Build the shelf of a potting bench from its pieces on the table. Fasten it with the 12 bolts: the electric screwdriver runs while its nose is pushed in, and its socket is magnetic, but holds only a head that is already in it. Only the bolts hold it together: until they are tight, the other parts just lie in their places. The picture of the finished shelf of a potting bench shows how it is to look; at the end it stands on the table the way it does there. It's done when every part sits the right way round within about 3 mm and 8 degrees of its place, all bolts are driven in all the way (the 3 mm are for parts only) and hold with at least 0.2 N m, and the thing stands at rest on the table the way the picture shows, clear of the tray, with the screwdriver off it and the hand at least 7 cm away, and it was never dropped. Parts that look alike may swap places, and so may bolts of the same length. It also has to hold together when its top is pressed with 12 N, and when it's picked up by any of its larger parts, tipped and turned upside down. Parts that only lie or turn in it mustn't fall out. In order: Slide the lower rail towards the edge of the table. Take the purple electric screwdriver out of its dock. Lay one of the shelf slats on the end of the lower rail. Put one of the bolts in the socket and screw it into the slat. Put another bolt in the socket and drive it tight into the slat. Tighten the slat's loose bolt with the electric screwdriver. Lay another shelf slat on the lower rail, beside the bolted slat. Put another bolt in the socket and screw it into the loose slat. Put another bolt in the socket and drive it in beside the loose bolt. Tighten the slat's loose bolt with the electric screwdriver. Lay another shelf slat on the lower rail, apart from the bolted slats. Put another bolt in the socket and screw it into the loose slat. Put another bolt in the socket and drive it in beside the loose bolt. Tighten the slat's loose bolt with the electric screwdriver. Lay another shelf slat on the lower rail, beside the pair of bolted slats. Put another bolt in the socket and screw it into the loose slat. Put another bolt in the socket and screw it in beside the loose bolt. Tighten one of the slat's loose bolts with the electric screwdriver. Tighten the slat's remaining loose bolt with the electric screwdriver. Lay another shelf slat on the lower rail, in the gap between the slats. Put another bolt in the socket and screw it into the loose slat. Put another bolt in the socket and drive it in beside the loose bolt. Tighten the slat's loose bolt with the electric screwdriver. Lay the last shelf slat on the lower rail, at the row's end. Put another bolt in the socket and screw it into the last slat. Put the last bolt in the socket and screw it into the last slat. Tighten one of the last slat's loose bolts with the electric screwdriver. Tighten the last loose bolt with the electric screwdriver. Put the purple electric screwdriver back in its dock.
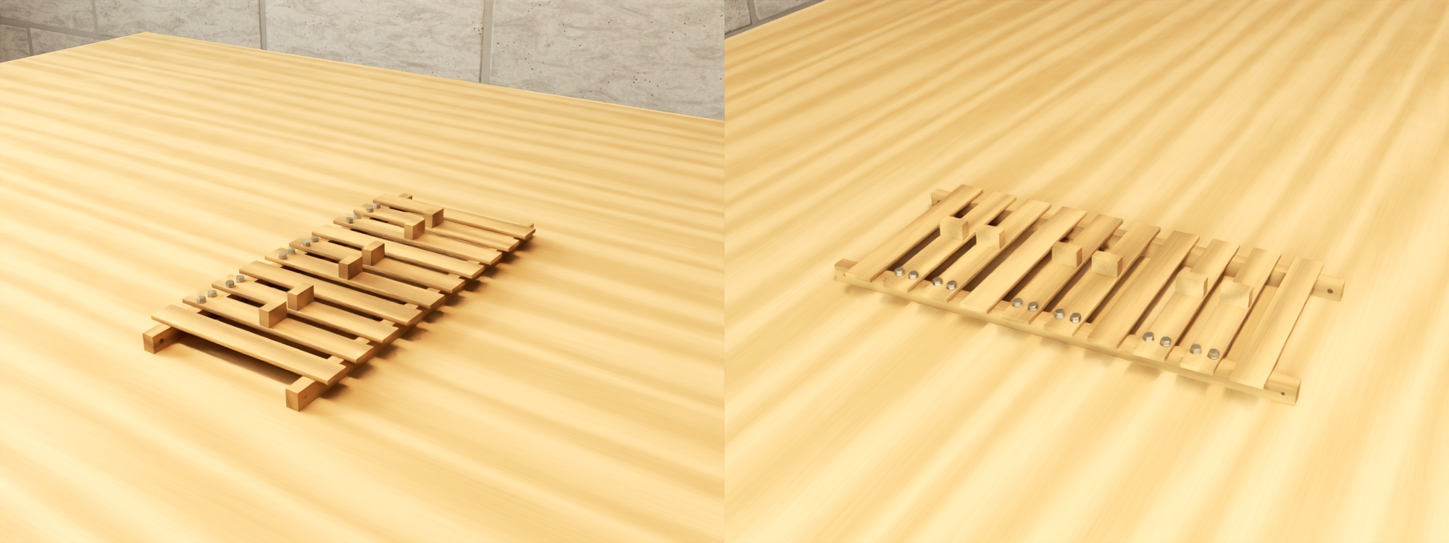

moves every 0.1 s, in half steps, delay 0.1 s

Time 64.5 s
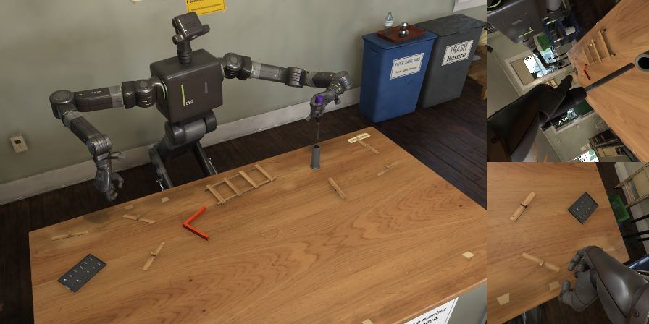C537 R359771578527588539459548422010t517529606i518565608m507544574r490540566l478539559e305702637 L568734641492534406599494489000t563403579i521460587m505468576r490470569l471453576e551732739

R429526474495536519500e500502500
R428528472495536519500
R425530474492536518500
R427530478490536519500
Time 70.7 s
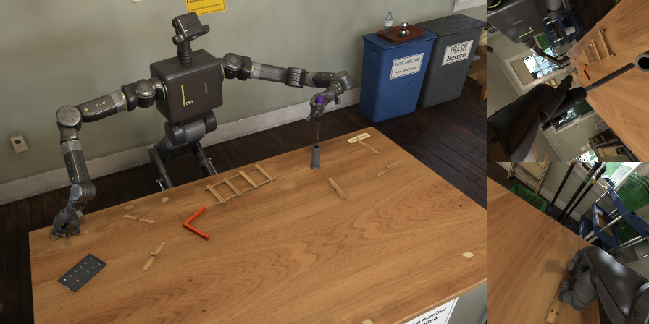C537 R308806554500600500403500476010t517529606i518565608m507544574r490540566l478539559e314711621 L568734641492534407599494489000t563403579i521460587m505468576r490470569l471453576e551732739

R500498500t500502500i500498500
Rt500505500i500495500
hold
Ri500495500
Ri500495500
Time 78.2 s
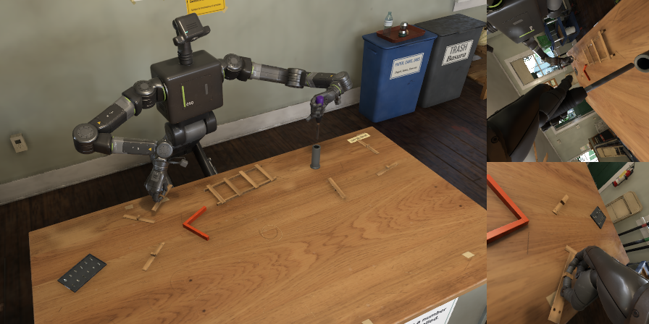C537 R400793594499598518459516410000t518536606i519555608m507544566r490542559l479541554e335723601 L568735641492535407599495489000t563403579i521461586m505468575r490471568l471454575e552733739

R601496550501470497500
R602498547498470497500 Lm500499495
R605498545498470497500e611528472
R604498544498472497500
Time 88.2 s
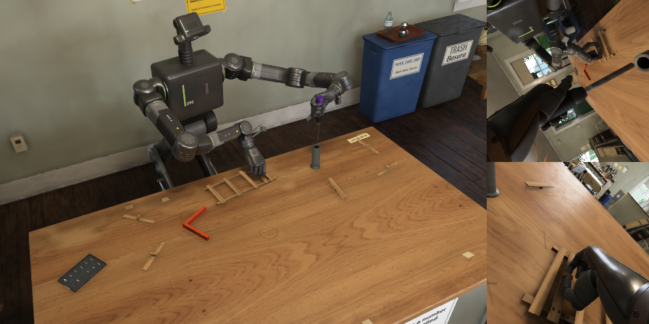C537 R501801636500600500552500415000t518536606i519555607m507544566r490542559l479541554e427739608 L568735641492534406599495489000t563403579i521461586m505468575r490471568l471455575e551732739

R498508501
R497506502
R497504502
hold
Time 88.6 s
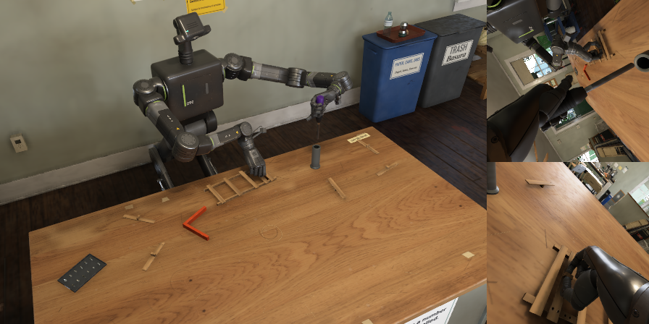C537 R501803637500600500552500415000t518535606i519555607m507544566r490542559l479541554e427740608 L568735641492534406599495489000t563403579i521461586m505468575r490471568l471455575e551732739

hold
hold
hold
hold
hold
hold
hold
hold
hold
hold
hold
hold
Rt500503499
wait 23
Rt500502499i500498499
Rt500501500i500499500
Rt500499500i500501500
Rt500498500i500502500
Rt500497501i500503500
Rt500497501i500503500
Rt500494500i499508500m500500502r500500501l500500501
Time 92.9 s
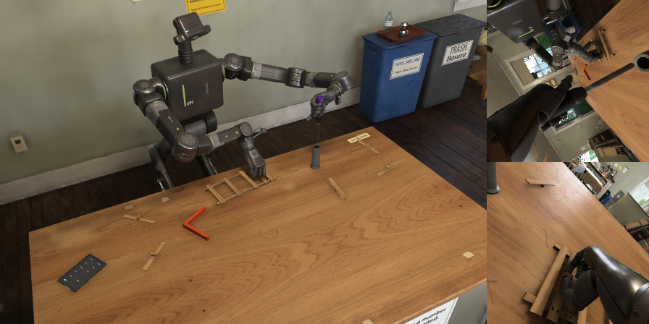C537 R501803637500600500552500415002t518534606i519556607m507544566r490542559l479541554e427740608 L568735641492534407599495489000t563403579i521461586m505468575r490471568l471455575e551732739

Ri499509500m500500505r500500502l500500502
Ri499506500m500500506
Rt500501500m500500505r500500502
Rt500501500r500500502l500500502
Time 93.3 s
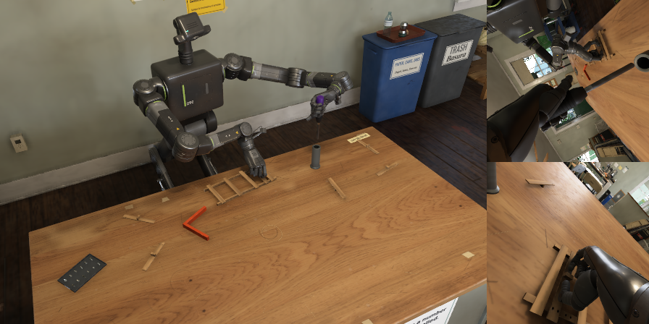C537 R501803637500600500552500415012t518528606i518565607m507544570r490541561l478541555e427740608 L568735641492534406599495489000t563403579i521461586m505468575r490471568l471455575e551732739

Rm500500502
R497496499r499500502
R497488499r499500502l500500501
R497478499r500500502
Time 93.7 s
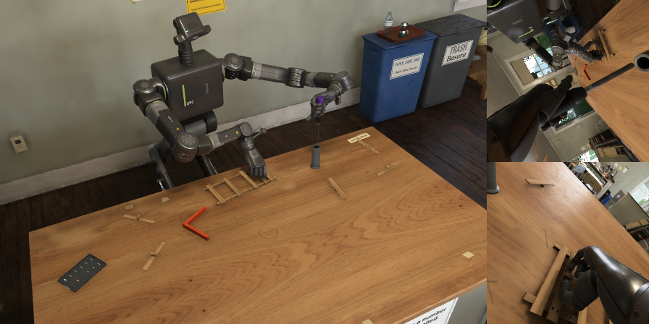C537 R501803637500600500552500415011t518529606i518565607m507544574r490541563l478541557e427740608 L568735641492534406599495489000t563403579i521461586m505468575r490471568l471455575e551732739

R499468503i500499500
R501462502r500499501l500499501
R499462503r500499501
R498468504e506480499
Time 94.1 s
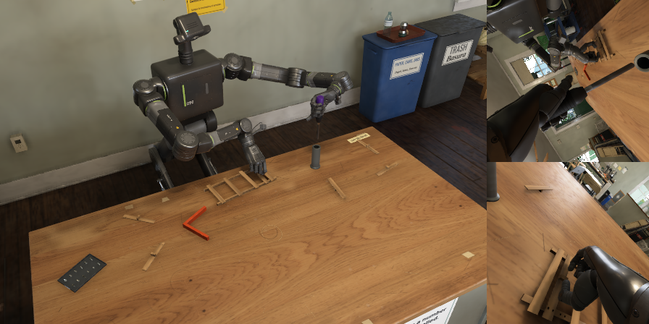C537 R501797637500600500552500415010t518529606i518565607m507544574r490541565l478540558e428738607 L568735641492534406599495489000t563403579i521461586m505468575r490471568l471455575e551732739

R497482502l501499501
hold
hold
hold
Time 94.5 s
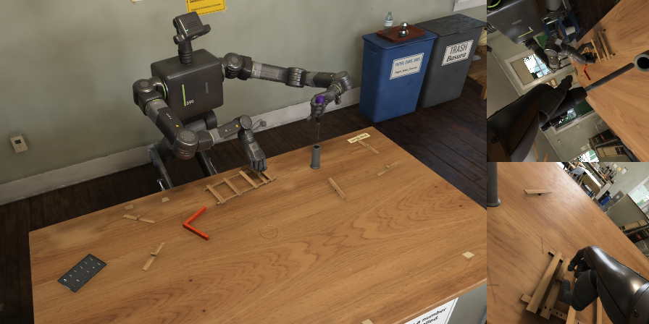C537 R501794637500600500552500415010t518529606i518564607m507544574r490540566l479539560e428736607 L568735641492534406599495489000t563403579i521461586m505468575r490471568l471455575e551732739

hold
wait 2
B498496502
B496488505
B493480508
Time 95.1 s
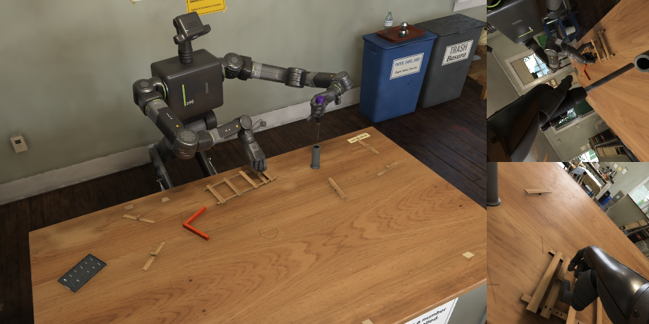C537 R501795637500600500553500415010t518529606i518564607m507544574r490540566l479539560e428736607 L568735642492534406599495489000t563403579i521461586m505468575r490471568l471455575e551732739

Li500501496 B490472510
B487465513
B485457517
Li500501495 B483451519
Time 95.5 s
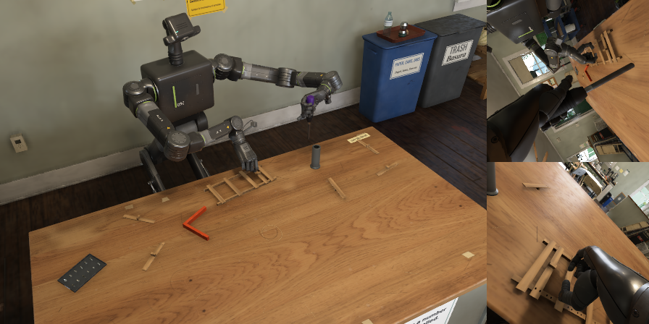C537 R490794636500600500555500417010t518529606i518564607m507544574r490540566l479539560e419736604 L556735643495534406600494492000t563403579i521461586m505468575r490471568l471455575e539732740

Lr499499496 B482446521
Lm500499495 B480441523
B479437525
B477433526
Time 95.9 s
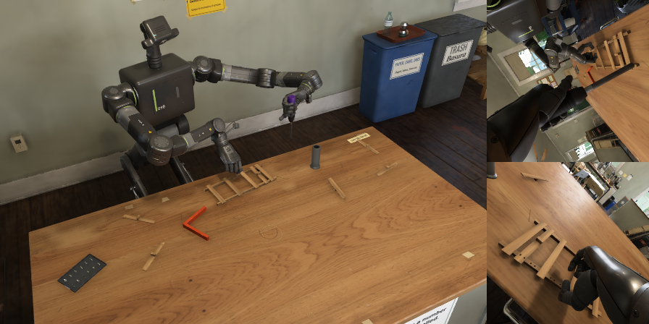C537 R470794634500600500561500420010t518529606i518564607m507544574r490540566l479539560e403736598 L537735645501534406600495499000t563403579i521461586m505469575r489471568l471455575e514732741

Lm500499495 B477432526
B477431527
B477430527
B476431527
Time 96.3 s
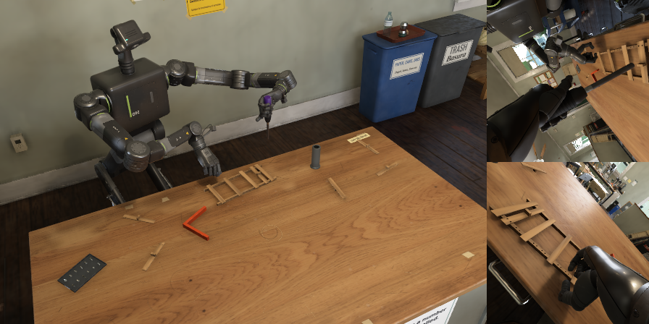C537 R447794630500600500567500425010t518529606i518564607m507544574r490540566l479539560e382736588 L512735646508534406600495507000t563403579i521461586m505469574r489471568l471455575e482732739

B477433526
B478435525
B479438524
B480443522
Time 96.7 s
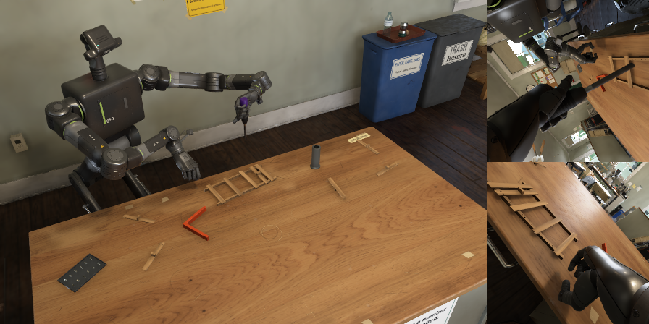C537 R424794623500600500572500431010t518529606i518564607m507544574r490540566l479539560e363736577 L487735644515534407599495514000t563403579i521461586m505469574r489471568l471455575e451732735

B482449520
B484454518
B487461516
B489468512
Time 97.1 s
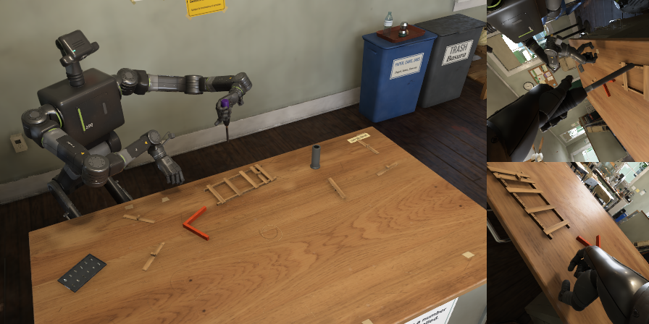C537 R407794618500600500576500435010t518529606i518564607m507544574r490540566l479539560e348736568 L469734642521534408598494520000t563403579i521461586m505469574r489471568l471455575e426732731

R500498500 B491475509
B494483507
B497492504
hold
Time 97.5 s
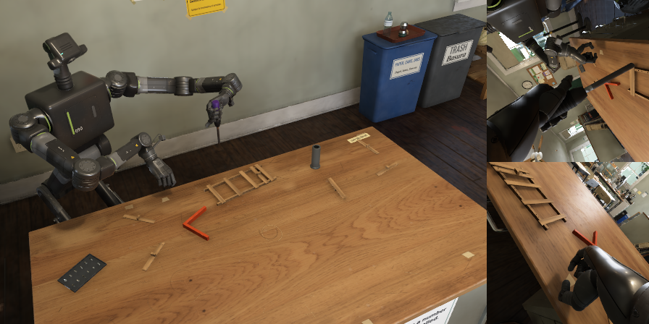C537 R399794615500600500578500437010t518529606i518564607m507544574r490540566l479539560e341736563 L461734641523534409597494522000t563403579i521461586m505469574r489471568l471455575e414732728

hold
hold
hold
hold
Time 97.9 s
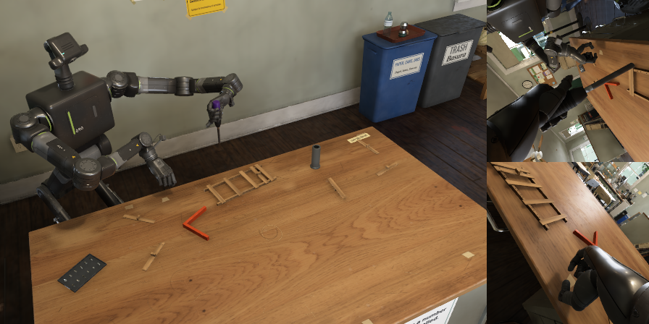C537 R400794615500600500578500437010t518529606i518564607m507544574r490540566l479539560e341736562 L462735641523534409597495522000t563403579i521461586m505469574r489471568l471455575e413732728

hold
hold
hold
hold
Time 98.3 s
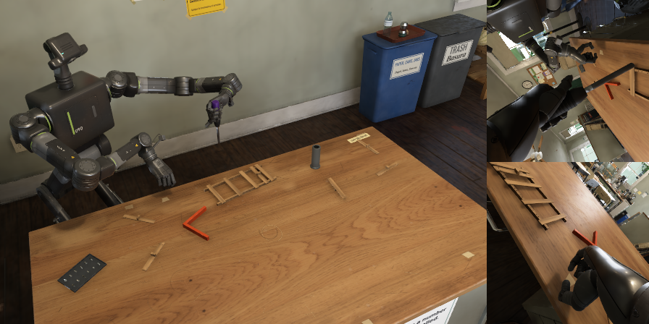C537 R399794615500600500578500437010t518529606i518564607m507544574r490540566l479539560e341736562 L461735641523534409597494522000t563403579i521461586m505469574r489471568l471455575e413732728

hold
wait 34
R496498498t500501500
R493500488502496503500t500502500i500498500r500500499l500500499 L489496488501498502500
R489500474502492508500t500503499m500500497r500500497l500500498 L479496473502496503500
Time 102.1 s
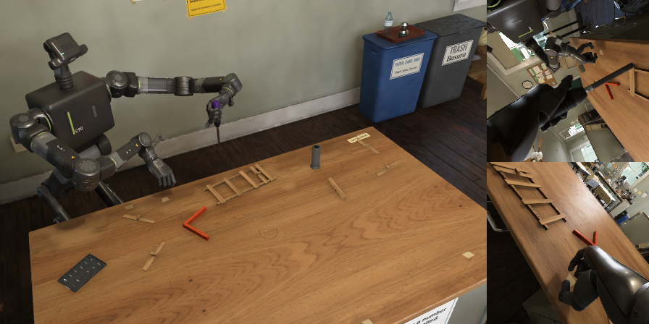C537 R399794615500600500578500437010t518529606i518564607m507544574r490540566l479539560e341736562 L461735641523534409597495522000t563403579i521461586m505469574r489471568l471455575e413732728

R483502450505484516500t500503499i500497499l501500497 L463498445502494508500
R477502428506478522500m500500497r500500497 L450498422503494510500
R474500411508474525500t500502500m500500497r500500497l501500497e453472430 L440500408503492512500m500499495
R475498406508472525500i500499500m500500497l500501498 L439498403504490514500
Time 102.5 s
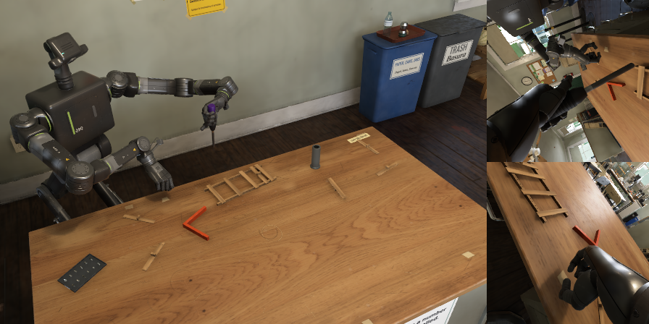C537 R396795606490599502583510445006t518532605i518562607m507544571r490540563l479539557e335734554 L456735632524537410597499526000t563403579i521461586m505469574r489471568l471455575e413733727

R473498402511470523500t500501500i500499500m500500497r500501498 L439500406504490514500
R471498401512468521500t500501500i500498500m500500498r500501498l500501499 L440496408503490512500r500499496
R468500396514468515500t500501500l500501499e429476442 L438500409503490512500
R465502396513466511500t500502500i500498500m500500499r500501499 L438500409504490514500
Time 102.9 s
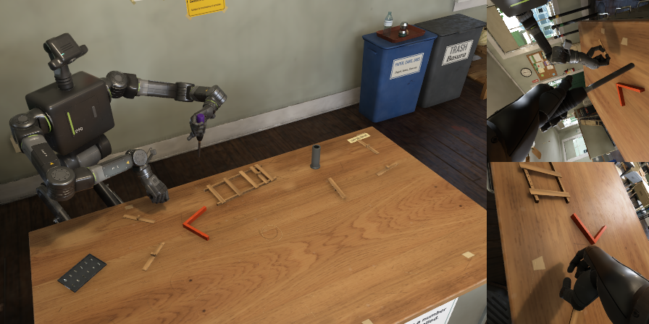C537 R391795587473596505589527463003t518534605i518560606m507544567r490541560l479540555e324729541 L445736613527541413595507532000t563403579i521461586m505469574r489471567l471455575e415737721

R465504396513466506500 L441500407502492515500m500499495
R465504396513468502500t500499501i500501501m499500507r500497504l501497504 L443502406502490515500
R466502397511468498500r500497504 L442504404503490512500
R466500397509470495500 L441506407503490512500
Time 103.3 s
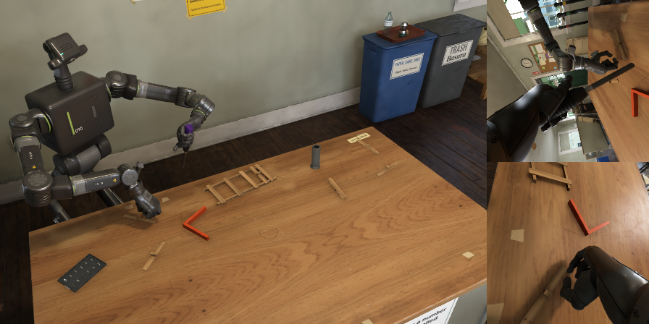C537 R384796567467594507593534487001t518535606i518559607m507544568r490541560l479540555e309726531 L433737595528545415591515538000t563403579i521461586m505469574r490471567l471455575e417739711

R466496402508470491500r500500502l500500501 L440504408503490512500
R463496404506472487500l500501501e431494480 L438504409504490514500i500501495m500499495
R463496404502472483500 L441502410504490514500
R463496401498474480500r500501501 L443500410503490512500
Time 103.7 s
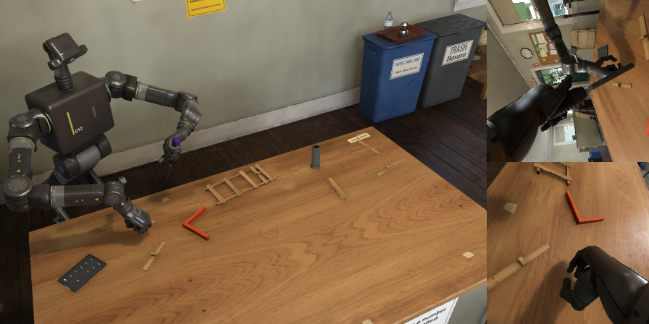C537 R378796547471595506595529508003t518534606i518560607m506544574r490539564l479538558e295725526 L422739576529549418587522544000t563403579i521461585m505469574r490471567l471455575e419739698

R465500400492476479500l500501501 L445500409503490512500
R467498399489478477500r500501501 L442498409503490512500m500499495
R467500399486480476500 L445500409504490514500
R464500398481482476500e448502498 L448502415503490512500
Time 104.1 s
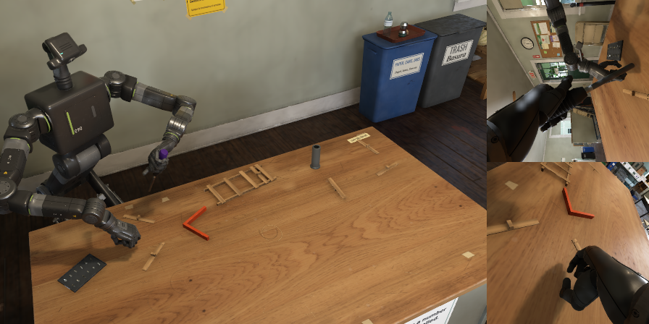C537 R372796527484599499596516523004t518533606i518560607m506544574r491540565l479539559e282726524 L411740558530553421581529550000t563403579i521462585m505469574r490472567l471455575e418737683

R463500401477484476500 L459502434502492511500r499499496
R465498404473486477500 L469498455500494507500
R467500408469488479500 L485494479500496504500
R472500412467490480500 Lm500499495r500499496
